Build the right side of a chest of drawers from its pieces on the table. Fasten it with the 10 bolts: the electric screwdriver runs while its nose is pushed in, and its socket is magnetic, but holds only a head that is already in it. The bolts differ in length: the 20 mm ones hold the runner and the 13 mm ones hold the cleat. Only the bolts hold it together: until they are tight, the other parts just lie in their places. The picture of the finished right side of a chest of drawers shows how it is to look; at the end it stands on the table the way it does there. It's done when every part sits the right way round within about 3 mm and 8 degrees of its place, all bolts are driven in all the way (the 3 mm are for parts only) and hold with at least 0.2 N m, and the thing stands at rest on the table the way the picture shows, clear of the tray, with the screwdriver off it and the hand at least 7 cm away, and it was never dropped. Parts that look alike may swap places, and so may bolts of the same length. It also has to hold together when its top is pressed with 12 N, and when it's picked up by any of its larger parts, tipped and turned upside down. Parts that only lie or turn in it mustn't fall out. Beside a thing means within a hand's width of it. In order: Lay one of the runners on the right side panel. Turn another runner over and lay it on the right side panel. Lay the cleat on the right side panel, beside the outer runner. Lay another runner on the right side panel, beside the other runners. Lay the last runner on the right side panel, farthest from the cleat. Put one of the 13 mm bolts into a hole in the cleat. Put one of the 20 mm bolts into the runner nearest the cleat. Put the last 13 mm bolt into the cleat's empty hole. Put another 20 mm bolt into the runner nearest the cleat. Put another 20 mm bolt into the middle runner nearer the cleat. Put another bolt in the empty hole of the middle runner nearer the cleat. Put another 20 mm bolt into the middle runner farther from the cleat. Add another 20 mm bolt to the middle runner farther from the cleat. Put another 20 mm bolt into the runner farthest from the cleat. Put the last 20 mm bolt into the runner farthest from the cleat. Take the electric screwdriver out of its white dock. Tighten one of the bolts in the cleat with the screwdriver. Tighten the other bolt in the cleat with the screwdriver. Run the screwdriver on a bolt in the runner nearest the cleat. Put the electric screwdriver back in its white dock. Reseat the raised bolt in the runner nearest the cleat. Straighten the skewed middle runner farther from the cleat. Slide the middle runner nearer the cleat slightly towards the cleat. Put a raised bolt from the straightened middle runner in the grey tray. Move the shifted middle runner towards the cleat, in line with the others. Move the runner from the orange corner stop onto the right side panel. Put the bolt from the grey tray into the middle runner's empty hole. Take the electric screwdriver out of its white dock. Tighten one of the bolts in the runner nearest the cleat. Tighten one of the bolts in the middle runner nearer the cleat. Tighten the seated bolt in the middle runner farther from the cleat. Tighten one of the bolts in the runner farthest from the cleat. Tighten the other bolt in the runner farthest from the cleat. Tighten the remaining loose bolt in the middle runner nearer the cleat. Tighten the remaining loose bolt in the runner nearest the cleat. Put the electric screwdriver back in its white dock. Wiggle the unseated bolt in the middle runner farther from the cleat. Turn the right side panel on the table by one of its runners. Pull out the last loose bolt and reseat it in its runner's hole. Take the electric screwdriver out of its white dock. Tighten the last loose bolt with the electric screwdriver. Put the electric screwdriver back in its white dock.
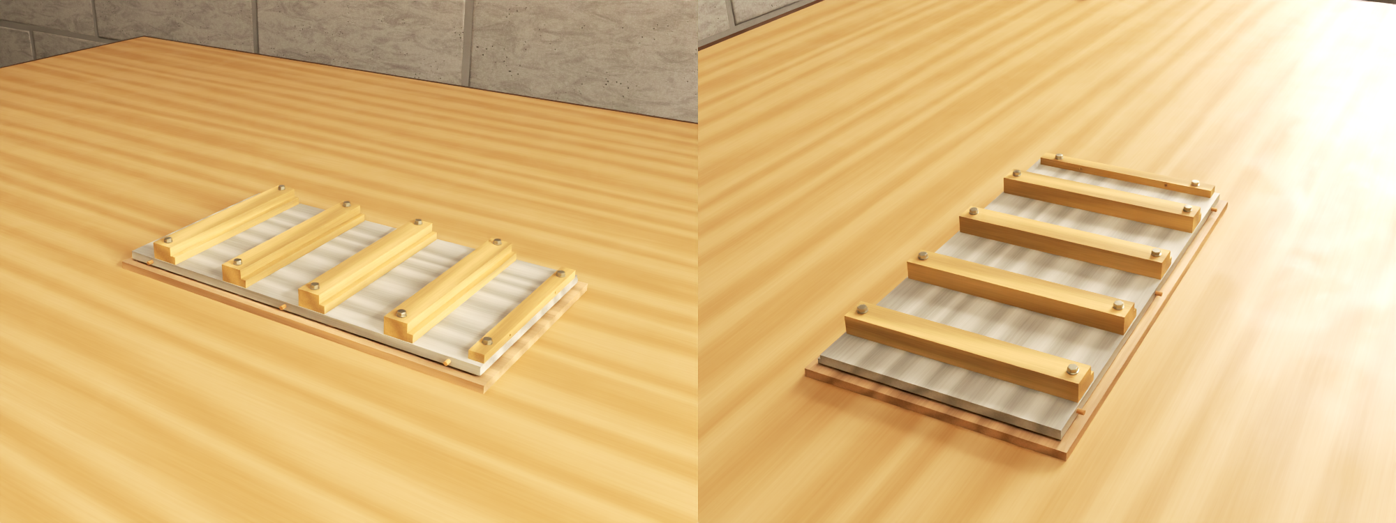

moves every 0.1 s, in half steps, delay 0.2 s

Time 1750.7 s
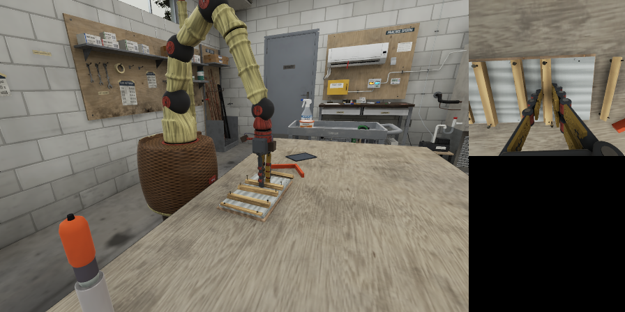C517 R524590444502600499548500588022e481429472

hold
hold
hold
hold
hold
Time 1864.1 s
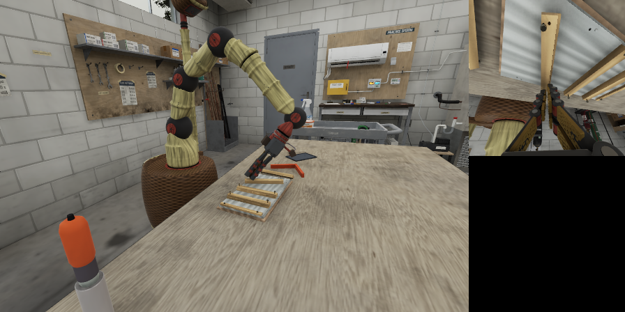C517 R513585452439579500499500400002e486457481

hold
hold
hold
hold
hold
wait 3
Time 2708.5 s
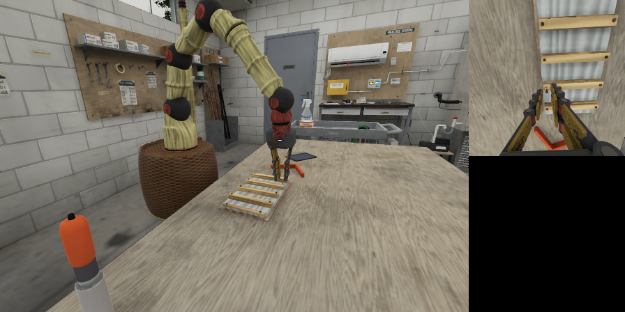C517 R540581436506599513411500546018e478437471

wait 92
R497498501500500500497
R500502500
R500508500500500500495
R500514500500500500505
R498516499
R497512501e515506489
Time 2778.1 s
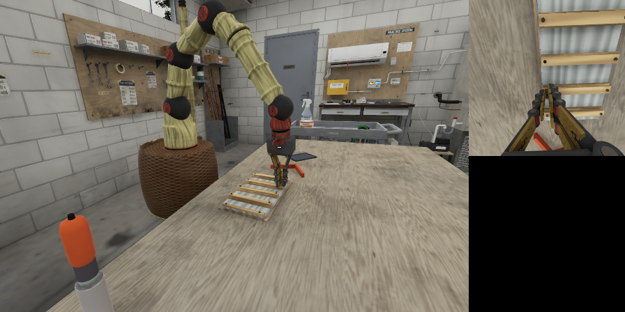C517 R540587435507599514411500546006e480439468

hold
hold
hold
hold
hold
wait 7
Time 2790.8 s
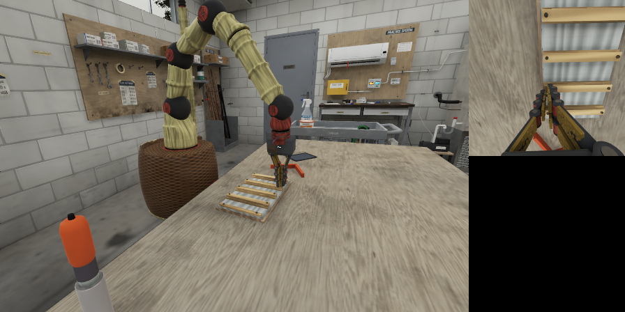C517 R540587435506599513411500546002e480439468

hold
hold
hold
hold
hold
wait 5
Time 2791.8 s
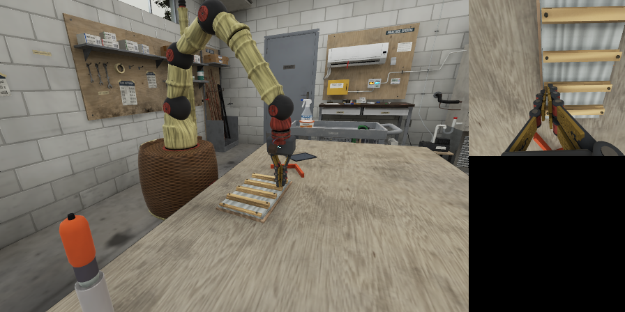C517 R540587435506599513411500546002e480439468

hold
hold
hold
hold
hold
hold
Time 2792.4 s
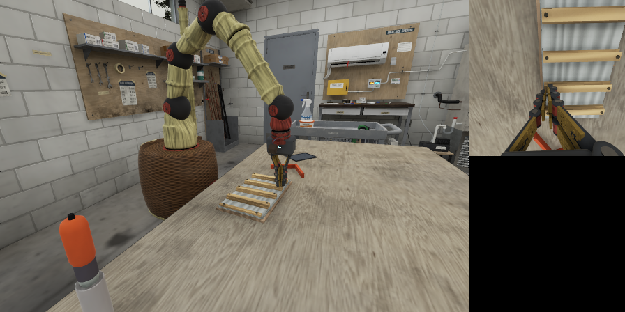C517 R540587435506599513411500546002e480439468

hold
hold
hold
hold
hold
hold
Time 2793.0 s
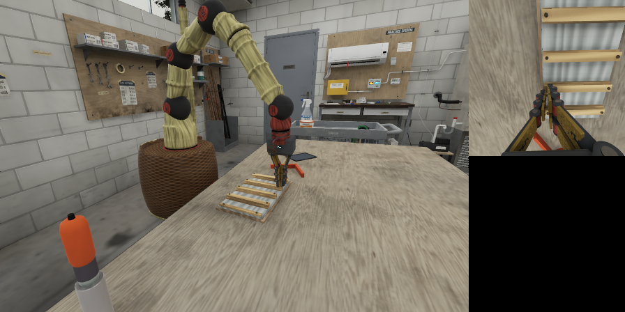C517 R540587435506599513411500546002e480439468

hold
hold
hold
hold
hold
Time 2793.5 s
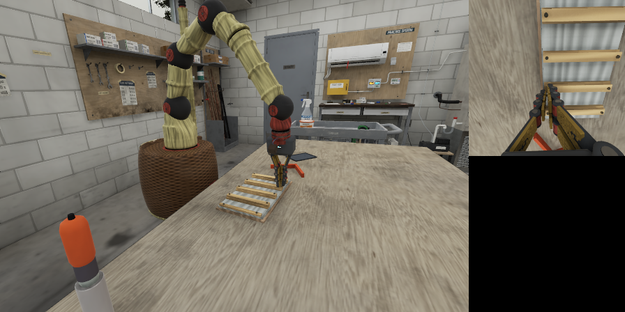C517 R540587435506599513411500546002e480439468

hold
hold
hold
hold
hold
hold
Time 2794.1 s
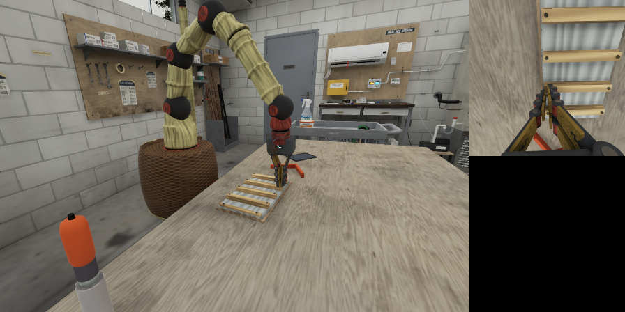C517 R540587435506599513411500546002e480439468

hold
hold
hold
hold
hold
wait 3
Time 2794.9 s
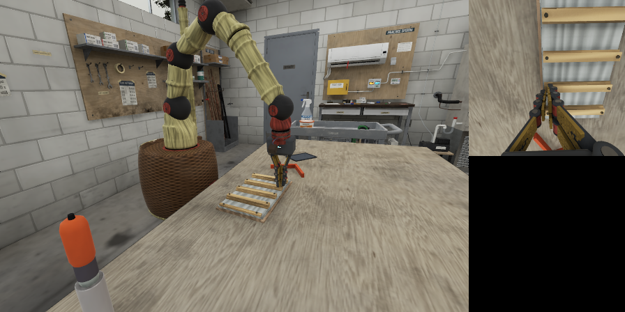C517 R540587435506599513411500546002e480439468

hold
hold
hold
hold
hold
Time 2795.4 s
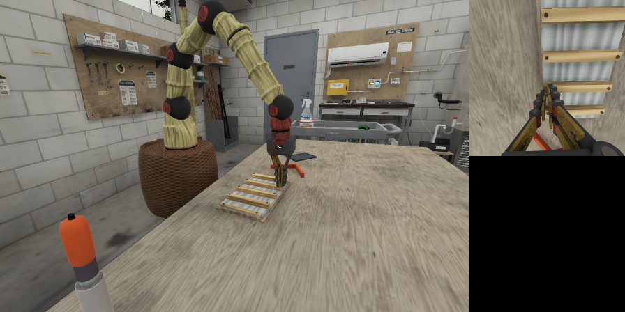C517 R540587435506599513411500546002e480439468

hold
hold
hold
hold
hold
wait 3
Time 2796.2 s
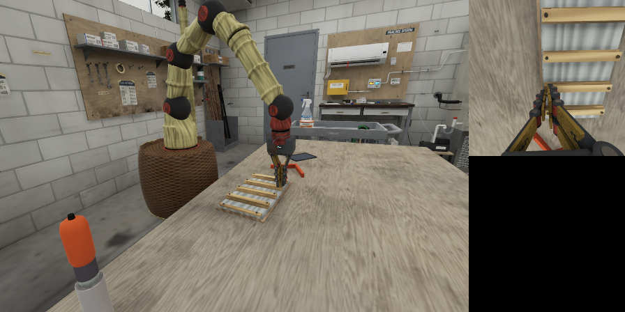C517 R540587435506599513411500546002e480439468

hold
hold
hold
hold
hold
hold
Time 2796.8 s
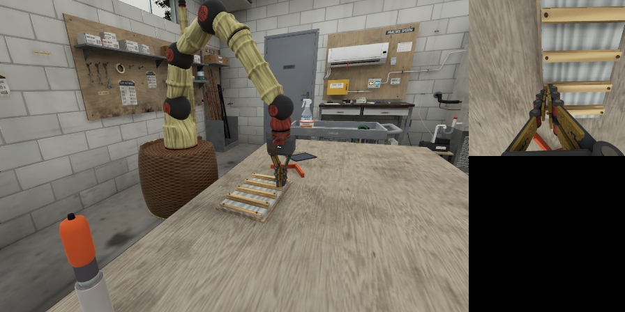C517 R540587435506599513411500546002e480439468

hold
hold
hold
hold
hold
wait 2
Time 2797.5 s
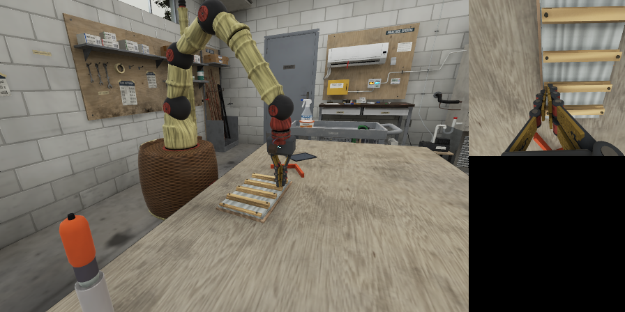C517 R540587435506599513411500546002e480439468

hold
hold
hold
hold
hold
hold
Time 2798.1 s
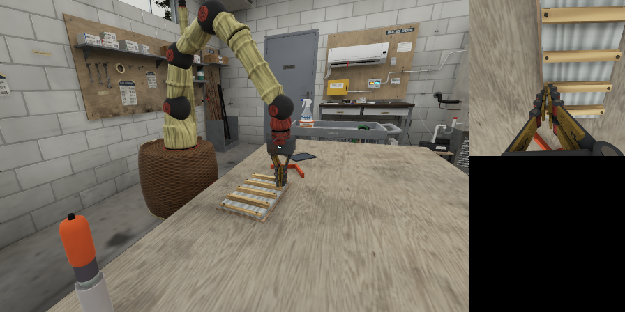C517 R540587435506599513411500546002e480439468

hold
hold
hold
hold
hold
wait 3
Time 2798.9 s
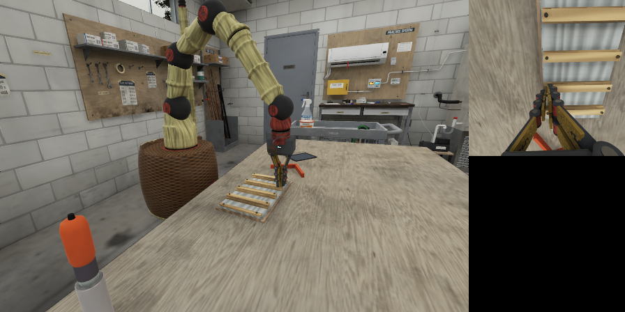C517 R540587435506599513411500546002e480439468

hold
hold
hold
hold
hold
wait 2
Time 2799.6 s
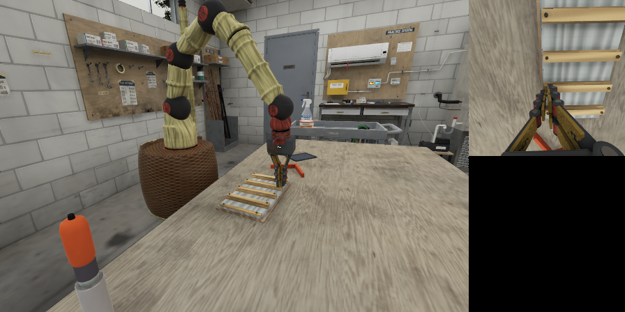C517 R540587435506599513411500546002e480439468

hold
hold
hold
hold
hold
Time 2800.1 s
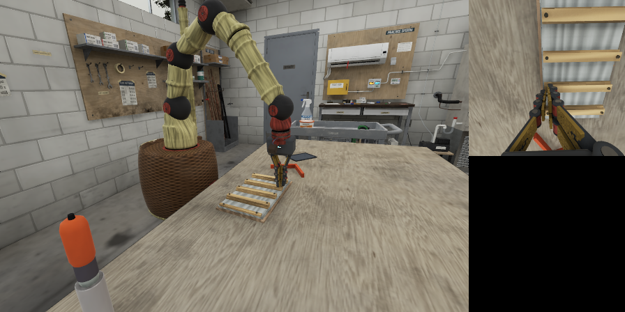C517 R540587435506599513411500546002e480439468

hold
hold
hold
hold
hold
hold
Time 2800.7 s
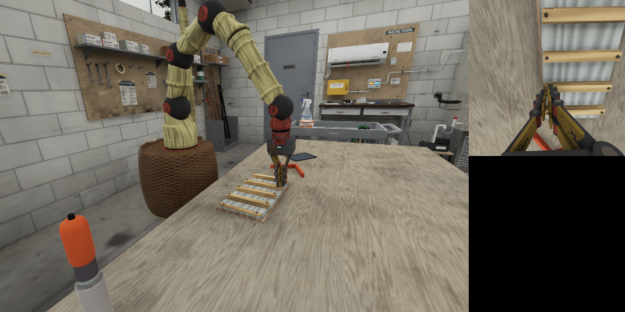C517 R540587435506599513411500546002e480439468

hold
hold
hold
hold
hold
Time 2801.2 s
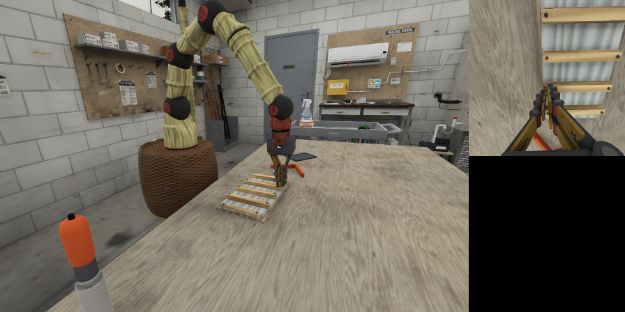C517 R540587435506599513411500546002e480439468

hold
hold
hold
hold
hold
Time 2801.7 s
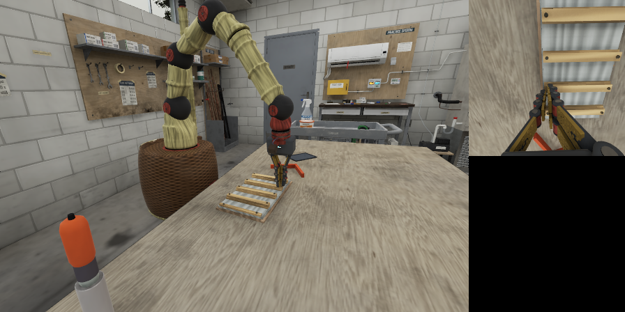C517 R540587435506599513411500546002e480439468

hold
hold
hold
hold
hold
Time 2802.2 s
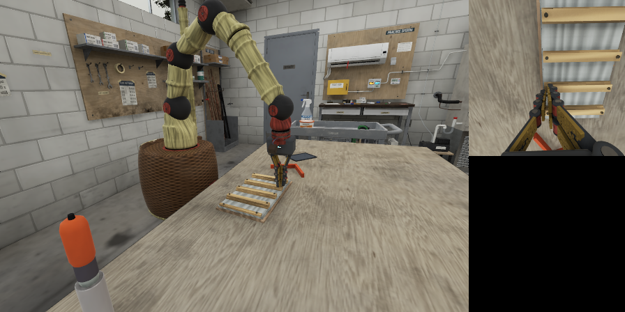C517 R540587435506599513411500546002e480439468

hold
R497496501500500500506
hold
R497496501500500500507
R497496501
R498494499
R498494499
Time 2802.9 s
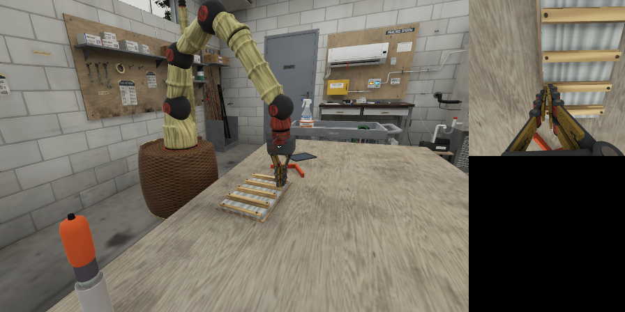C517 R540587435506599513411499546005e480439468

R497494501500500500506
R497496501
hold
hold
hold
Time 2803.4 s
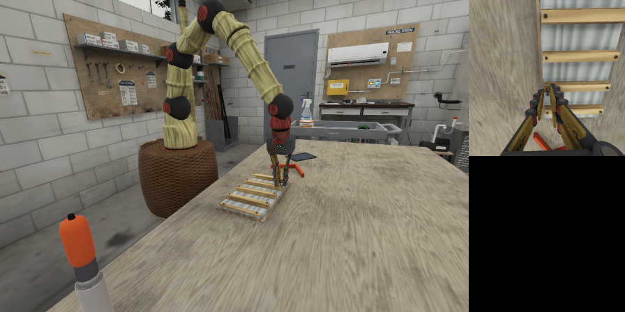C517 R540586435506599513411499546014e480439468

R497498501
R495498502
hold
R495496502
R496496500500502500500
R496496499
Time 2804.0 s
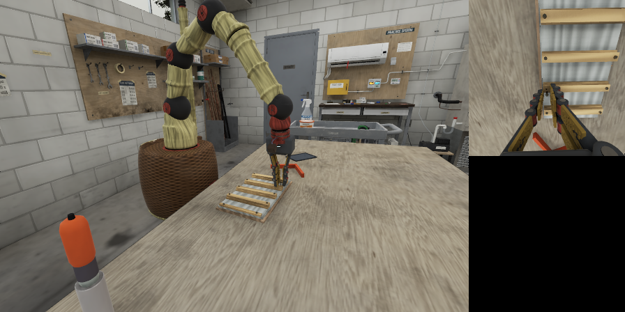C517 R539586435506599513411499546014e480438468

R498496495500502500500
R496496494500502500503
R495496496500502500503
R496498499500502500503
R498498499500502500503
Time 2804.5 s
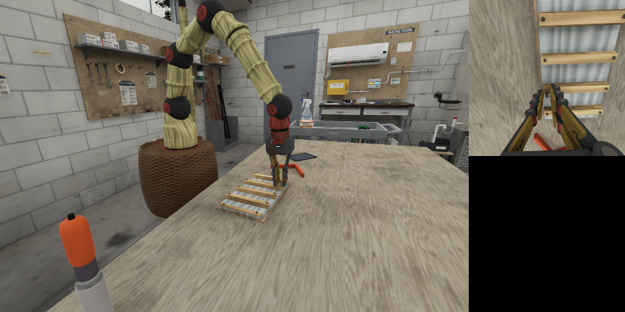C517 R539586434506599513412499548014e479438468

R498498499500500500503
R498498499500500500495
hold
hold
R497496501499500497505
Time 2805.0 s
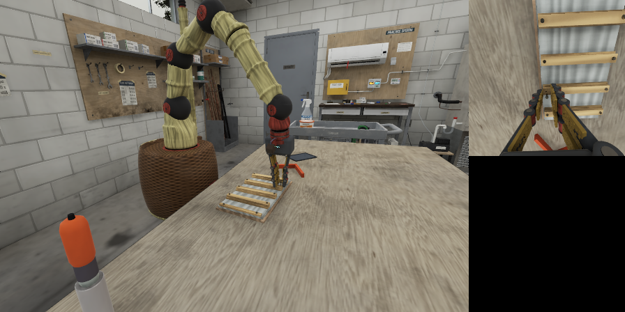C517 R539586434506599514412499548017e480439468

hold
R497496501500500500500
hold
hold
hold
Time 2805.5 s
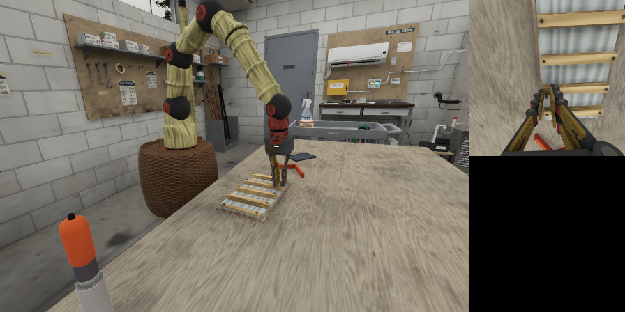C517 R538586434507599513412500548012e479438468

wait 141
R499498502500500500494
hold
hold
R498496499
hold
hold
hold
